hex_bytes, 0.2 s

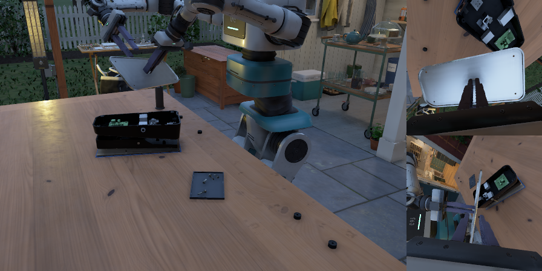R -278 208 1362, 59 62 -52, -59 77 24, 30. L -210 266 1305, -60 77 24, -52 -14 -85, 7. Base. Camera 1282, 0 38 92, 100 0 0

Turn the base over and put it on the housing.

7FC8007B6800800800C3D84782E8147D68316F4FFF800800800
